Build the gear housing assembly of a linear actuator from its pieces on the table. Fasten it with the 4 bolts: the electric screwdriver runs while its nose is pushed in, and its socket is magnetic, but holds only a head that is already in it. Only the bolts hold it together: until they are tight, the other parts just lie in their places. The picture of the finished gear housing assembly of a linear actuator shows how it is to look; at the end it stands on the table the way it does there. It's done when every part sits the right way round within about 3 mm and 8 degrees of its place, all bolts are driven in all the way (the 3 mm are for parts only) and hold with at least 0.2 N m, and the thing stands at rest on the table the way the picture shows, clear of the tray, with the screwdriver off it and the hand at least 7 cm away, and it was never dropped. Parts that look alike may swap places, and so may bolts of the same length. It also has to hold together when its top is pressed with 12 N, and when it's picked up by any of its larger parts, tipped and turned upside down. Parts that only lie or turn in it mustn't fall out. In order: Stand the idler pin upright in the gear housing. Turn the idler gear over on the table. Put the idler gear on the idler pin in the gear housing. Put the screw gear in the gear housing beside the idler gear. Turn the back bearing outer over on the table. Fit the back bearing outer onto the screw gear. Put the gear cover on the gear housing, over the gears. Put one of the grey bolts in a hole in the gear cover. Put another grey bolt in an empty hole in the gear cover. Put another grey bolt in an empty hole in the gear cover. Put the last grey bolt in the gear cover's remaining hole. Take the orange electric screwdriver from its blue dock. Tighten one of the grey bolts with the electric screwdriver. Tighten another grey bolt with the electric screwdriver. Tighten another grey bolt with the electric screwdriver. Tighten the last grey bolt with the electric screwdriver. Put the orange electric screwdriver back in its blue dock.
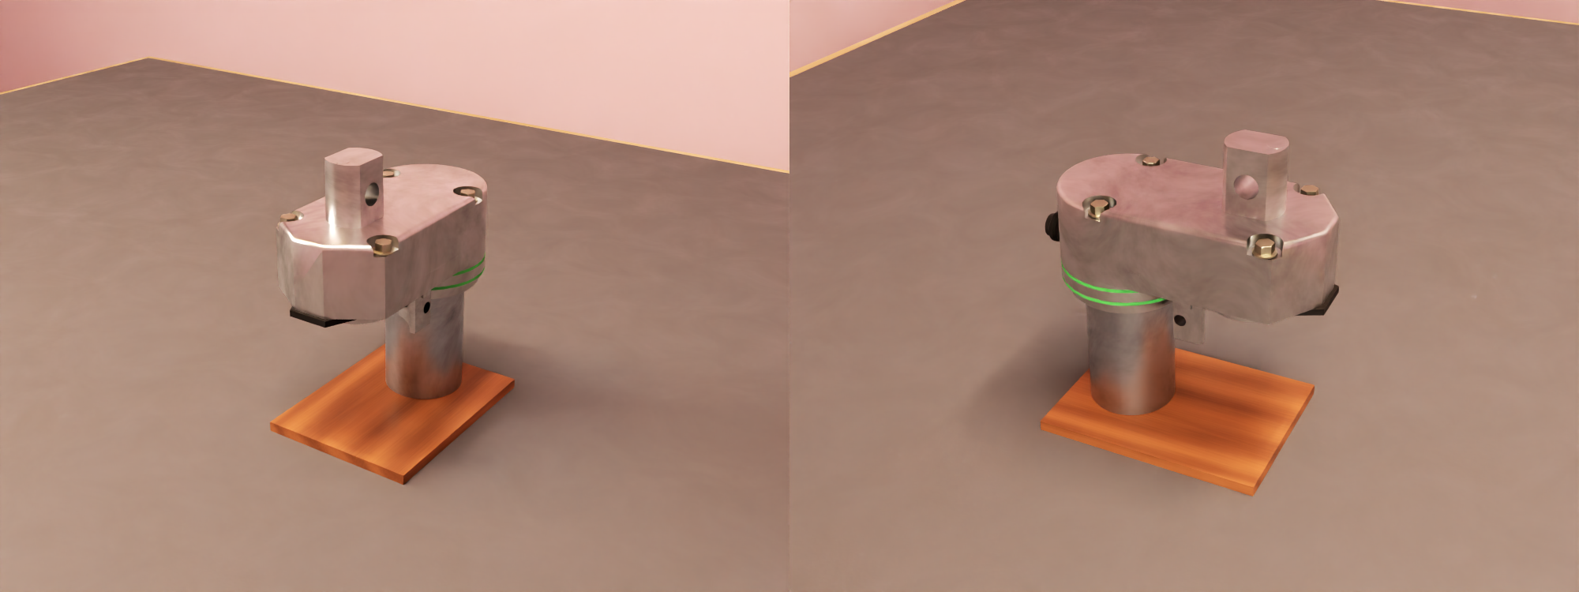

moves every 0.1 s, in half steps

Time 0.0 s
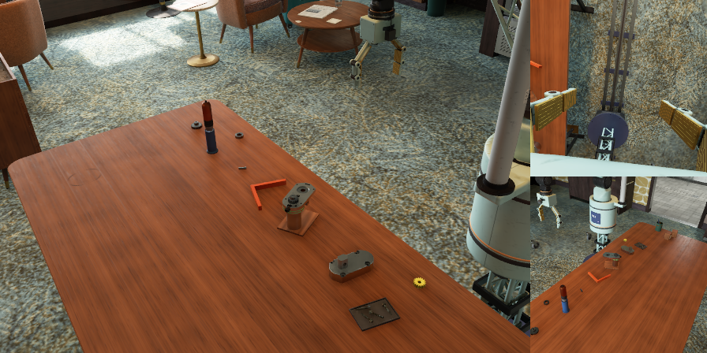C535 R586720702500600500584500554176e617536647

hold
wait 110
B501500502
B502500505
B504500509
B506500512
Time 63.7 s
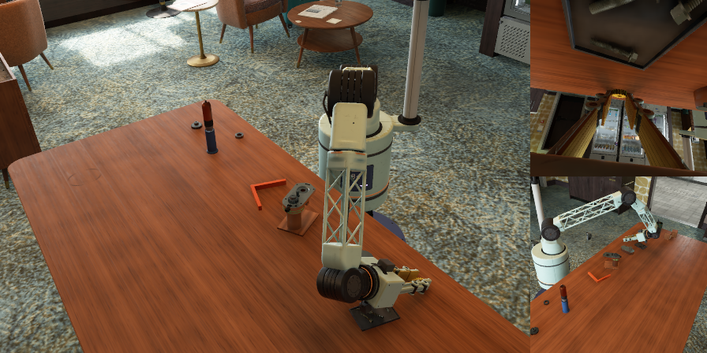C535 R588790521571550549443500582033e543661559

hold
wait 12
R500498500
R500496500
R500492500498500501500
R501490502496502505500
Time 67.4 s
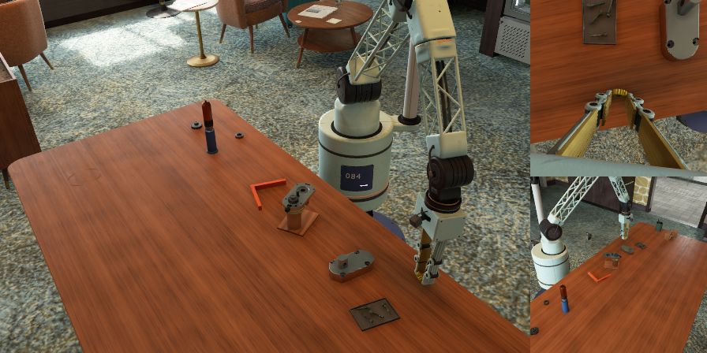C535 R595785524490599497478500598032e590607596

R506508498493512539500
R505508497493512542500
R503508498493510539500
R503506498494510536500
R502504499496508530500
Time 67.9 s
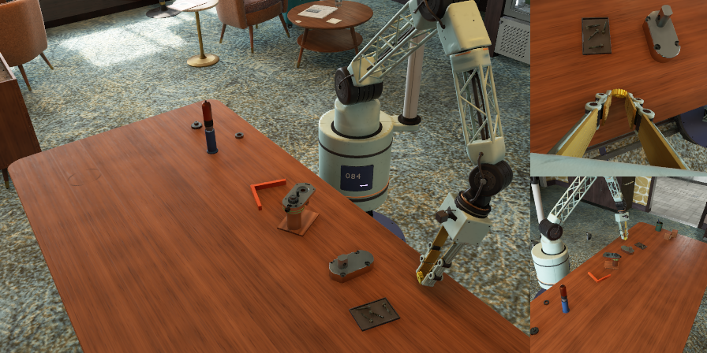C535 R596786523460592495488500599032e607614593

R502504499498506521500
R499502498498504514500
hold
hold
R500500500
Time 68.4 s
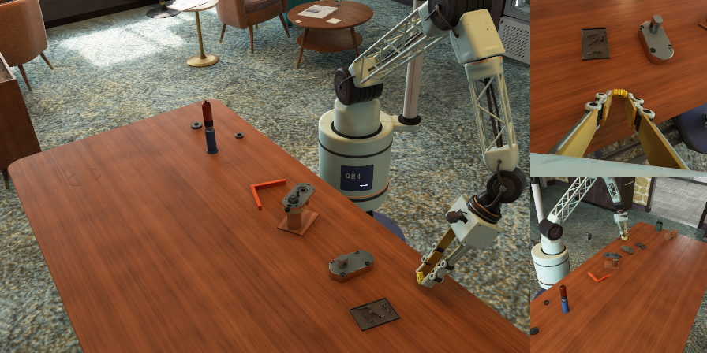C535 R596787523450587495491500600032e613618591

hold
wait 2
R500502500
hold
R500506500
R500508500
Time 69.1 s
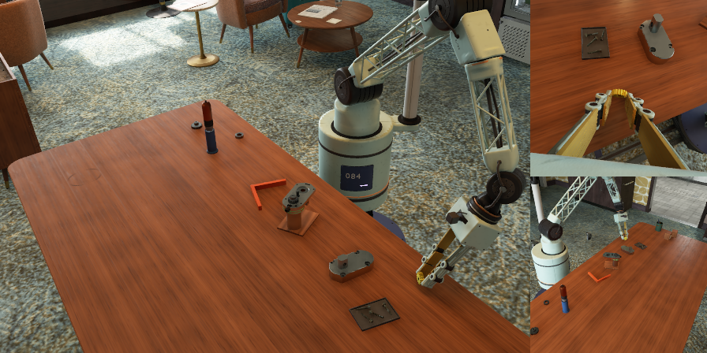C535 R596788523450587495491500600032e613618591

R500508500
R498508501
R498508501
R500508500
R500506500
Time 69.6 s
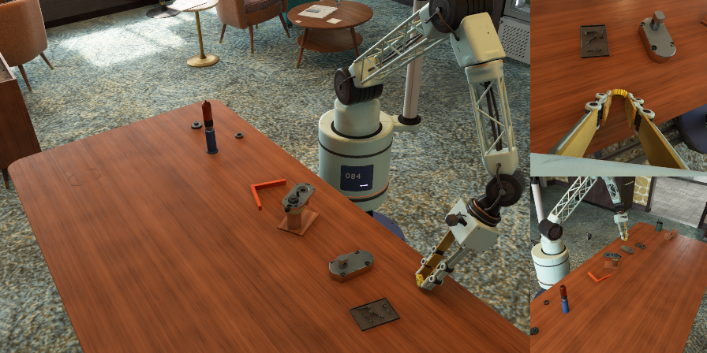C535 R596789523450587496491500600032e614619590

R500506500
R500500500
R500500500500500500500
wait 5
R500500500500500500515
hold
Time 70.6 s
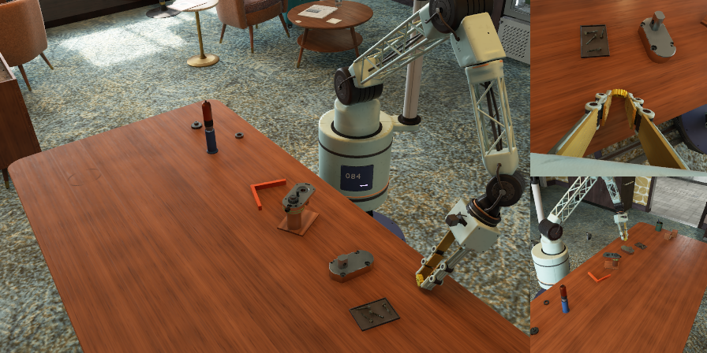C535 R596789523450587496491500600032e614620590

hold
hold
hold
R498500501500500497500
R496498501501500494500
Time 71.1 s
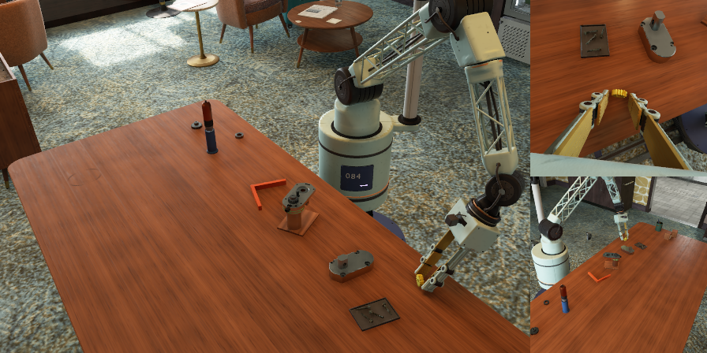C535 R596789523451587496491500600048e613619590

R490492500502500489500
R489490498503500483500
R487488499503500476500
R487490499502500469500
R487490499503500463500
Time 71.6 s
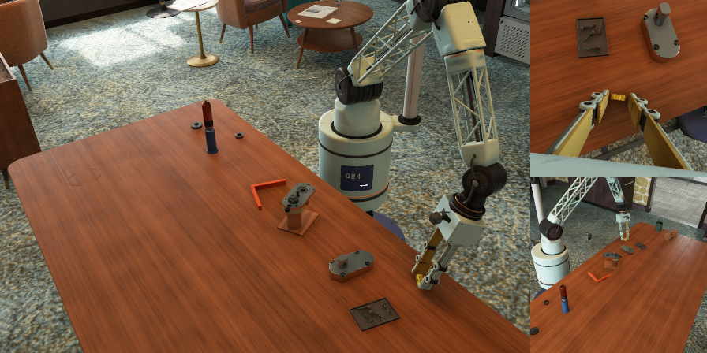C535 R593787523468595497491500600048e603613592

R489492498504500460500
R492498499504500460500
R493498497504500460500
R493498497504500458500
R492500499504502458500
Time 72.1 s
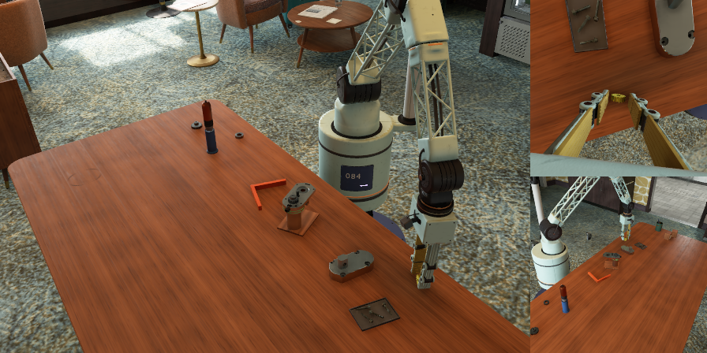C535 R591786523500600500491500600048e585608594

R489502498504502458500
R492502499504500458500
R489504498504500458500
R488506497504500458500
R485508496503500459500
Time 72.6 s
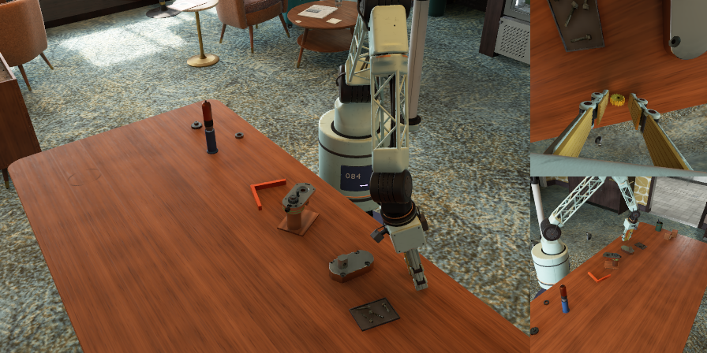C535 R588787523532595503491500600048e566611590

R486510498503500463500
R489510498502500472500
R493508497502500479500
R497506500501502487500
R497506500
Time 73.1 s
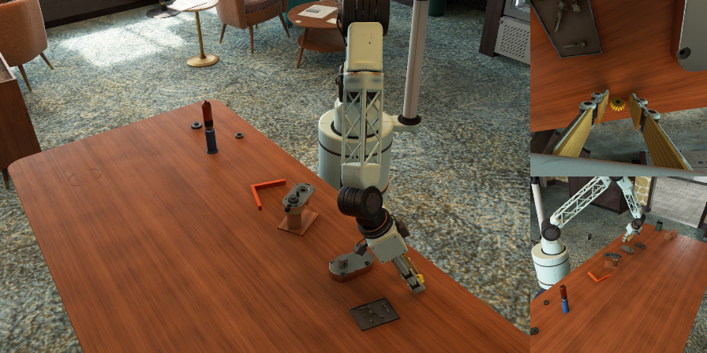C535 R586789522549587505491500600047e553618584

hold
R500502500
hold
R500502500500500500460
R500502500500500500460
R500502500500500500460
hold
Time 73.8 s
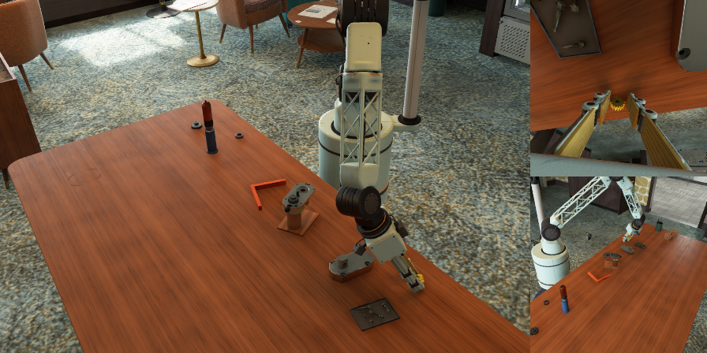C535 R586789523550587504491500600033e553618584

R500502500500500500490
R500502500500500500490
R500502500500500500490
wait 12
R500498500
R500494500
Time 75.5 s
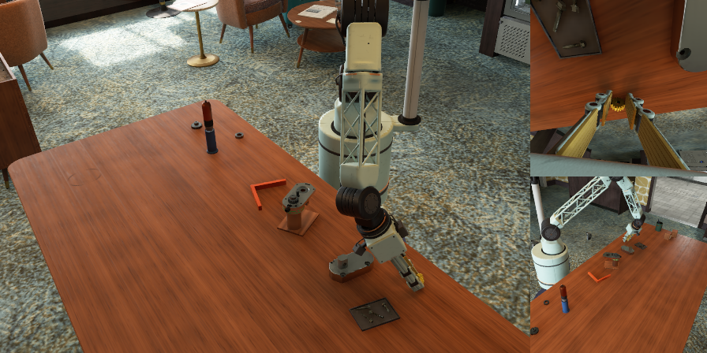C535 R586789523550587504491500600032e553618584

R500490500499500506500
R500488500498502511500
R504488502500506520500
R504490502500508527500
R507492503499510533500
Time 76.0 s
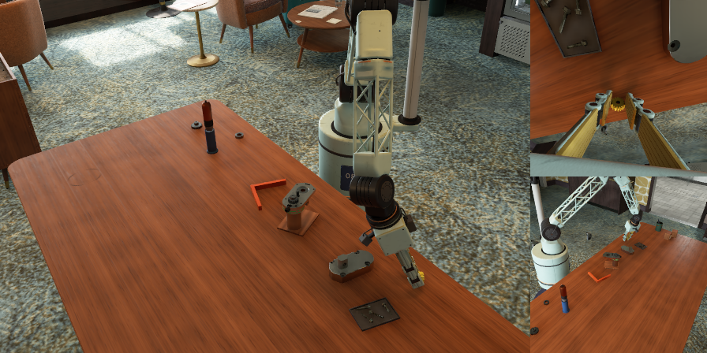C535 R586786523537593502496500600032e558613588

R504492502500512537500
R507494503501512539500
R506494501502512540500
R507496500502510540500
R509496499502510540500
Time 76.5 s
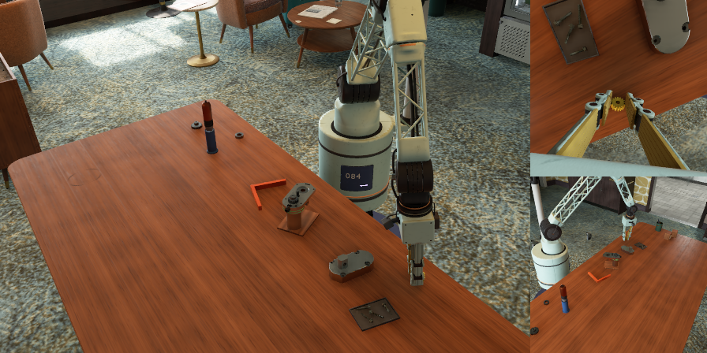C535 R588785523508600500506499600032e575607594

R509496499502512540500
R507496500503512539500
R508498497505512541500
R508500497505512541500
R509504499505512541500
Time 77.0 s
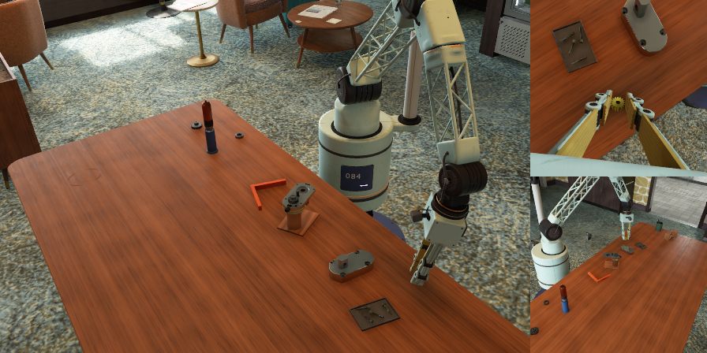C535 R590784523476597505518499598032e592610592

R507502500506510540500
R508504497507510541500
R508504497509512540500
R508506497509512540500
R508506497511512539500
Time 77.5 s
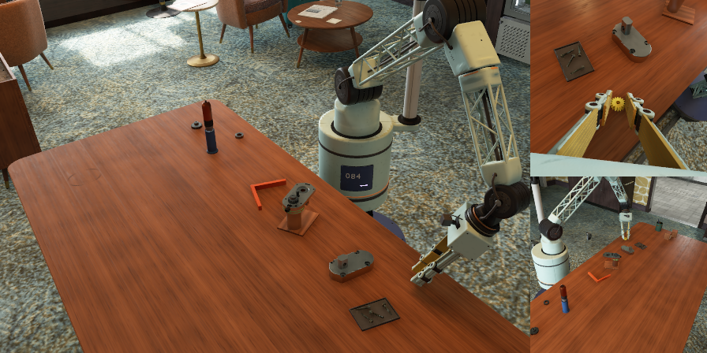C535 R592785523448584516528499596032e609624584

R508508497511512539500
R508510497512510541500
R506510498513510540500
R508510497513510540500
R505508497513510535500
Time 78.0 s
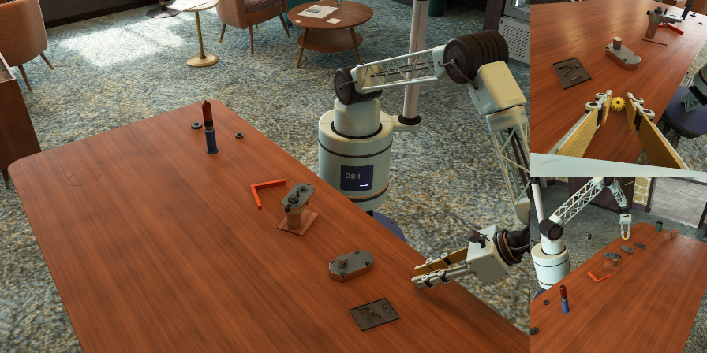C535 R593787522428562530538499592032e622647573

R506508498511508529500
R503506500508506521500
R502504499506504515500
hold
R500502500
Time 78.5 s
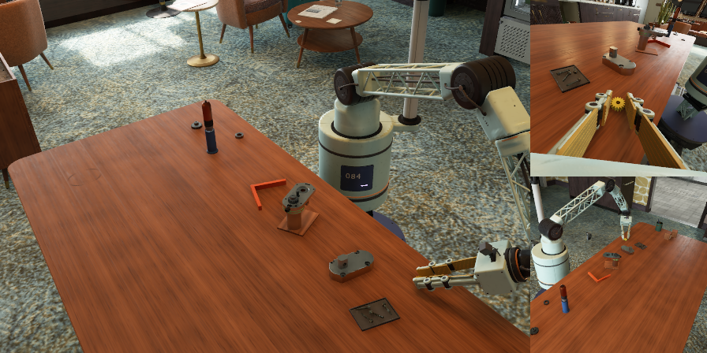C535 R594788521422550537542499591032e627662568

hold
hold
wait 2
R500502500
R499504498
R499508498
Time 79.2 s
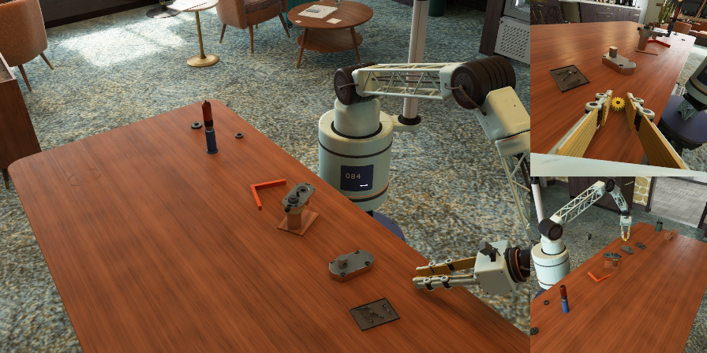C535 R594788521422550537542500591032e627662567

R500510500
R500510500
R500510500
R500508500
R500500500
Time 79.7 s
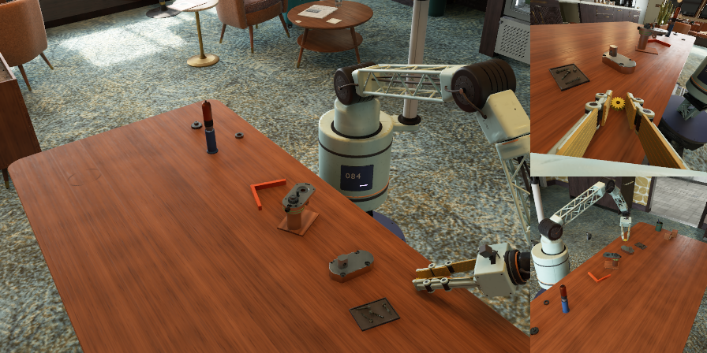C535 R594790521421550537542500591032e628664567

hold
hold
hold
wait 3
R500500500500500500519
hold
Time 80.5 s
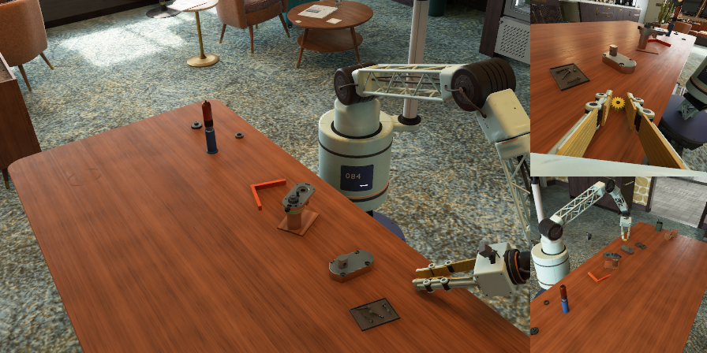C535 R594790521422550537542500591032e627663567

hold
hold
hold
R500496500
R498492501500500500503
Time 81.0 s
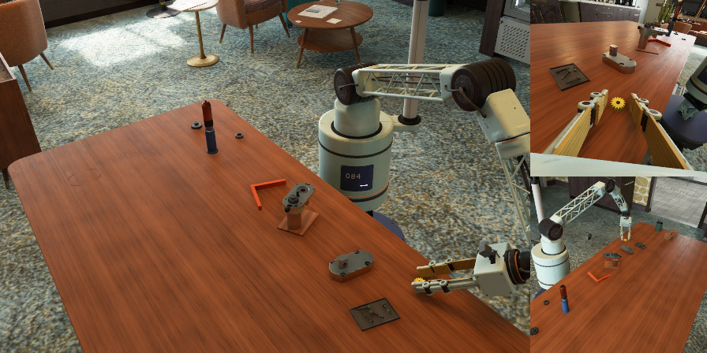C535 R594790521422550537542500591052e627663567

R498488501498500494500
R497486502495500489500
R496482501490500480500
R496484501487500472503
R494486502484500464500
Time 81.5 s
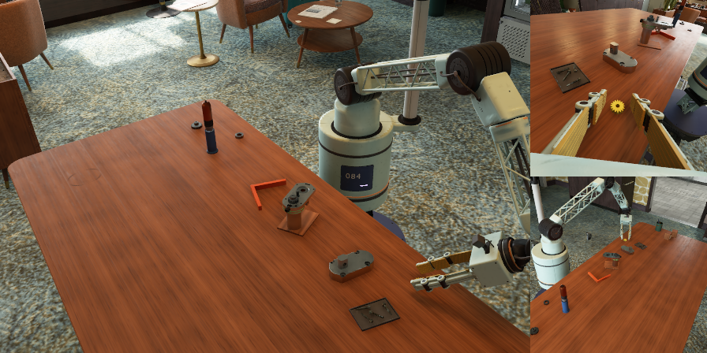C535 R593786522428561533542500591057e623651571

R495492503483500463500
R493494505482502461500
R494494502482502461500
R492494503483502458500
R494494502483500458500
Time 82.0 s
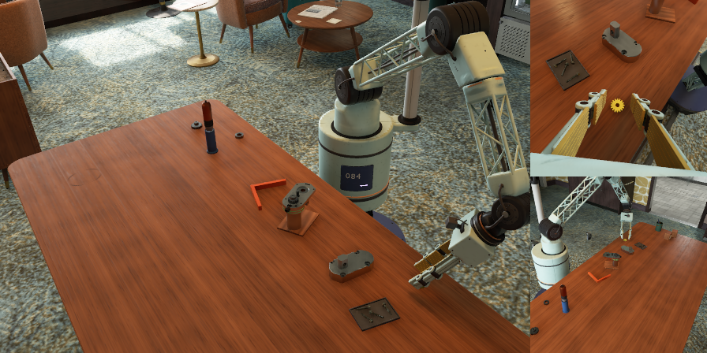C535 R591785523451584522541500591058e608628581

R494496502483500458500
R497496502483502458500
R496496501484502460500
R500494500484500460500
R503494498486500463500
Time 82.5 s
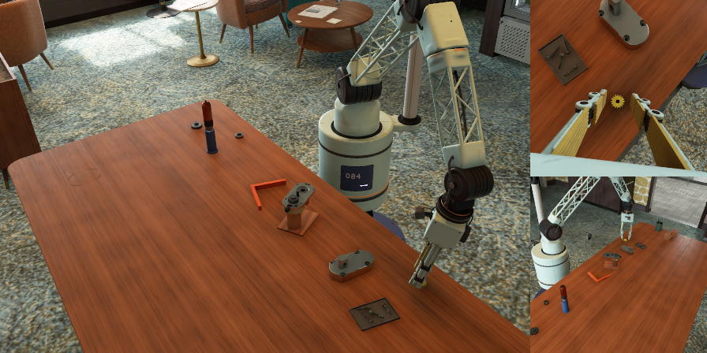C535 R591784523481598508541501591058e592611591

R503494498487502468500
R502496496490502475500
R502496499493500483500
R502500499497500490500
hold
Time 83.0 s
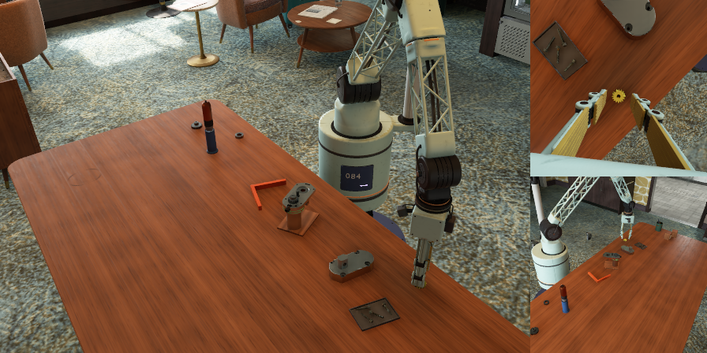C535 R591783523499600500542501591058e583606595

hold
hold
hold
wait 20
R500500500500500500503
R500502500500502500503
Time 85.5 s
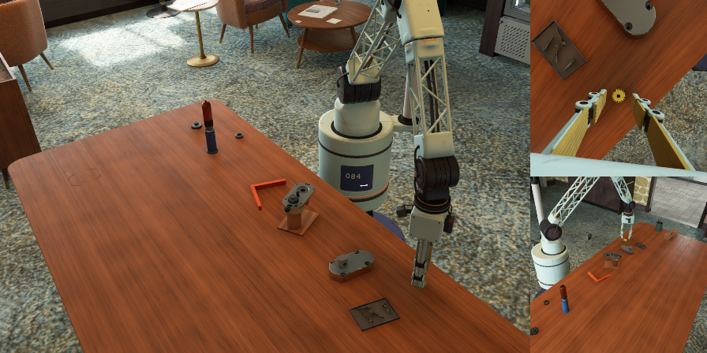C535 R591783523500600500542500591061e583606595

R500508500500506500495
R500516500500508500500
R499520498500508500490
R500522500500508500500
R500522500500506500500
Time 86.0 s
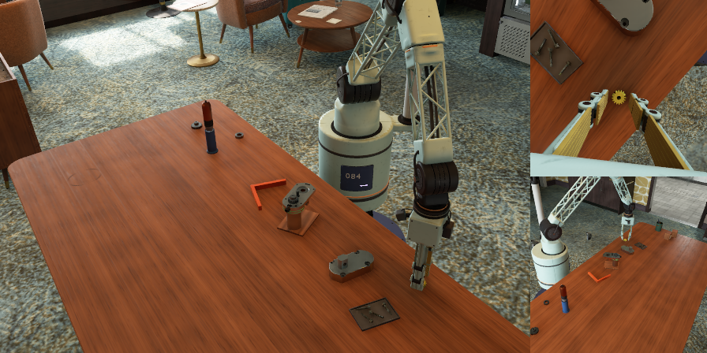C535 R591787523500600500548500588051e583608593

R500520500
R500512500
R500506500
hold
R500502500
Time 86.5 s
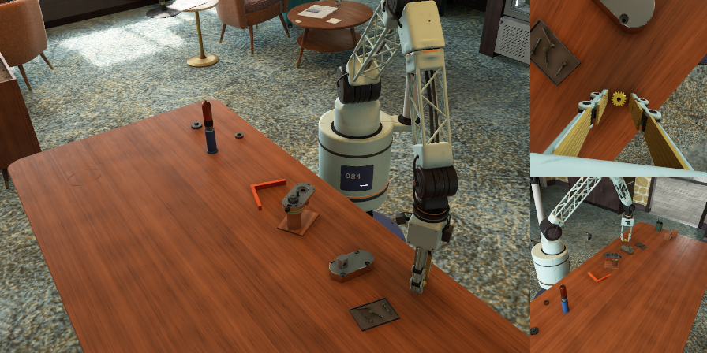C535 R591790522500600500549500587051e583610591

R500500500500500500460
R500500500500500500460
R500500500500500500460
R500500500500500500463
hold
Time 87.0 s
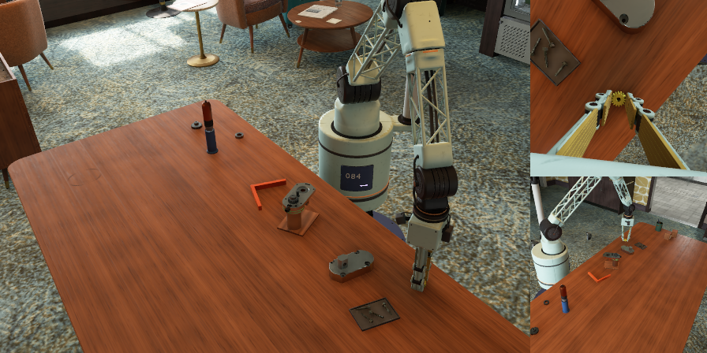C535 R591790522500600500549500587032e583610591

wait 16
R500498500
R500494500
R498486501
R496476505500498500500
R488464514500494500500
